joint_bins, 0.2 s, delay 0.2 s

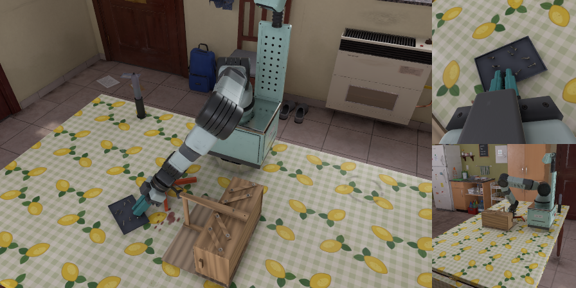R joints -20 73 -33 127 8 -42 53, 425 -211 781, 50 -48 -72, -70 -72 0, 11. Camera 1009 379 1735, -69 -33 -64, -42 91 -2

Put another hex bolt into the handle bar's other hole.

128 128 128 128 128 128 128 0
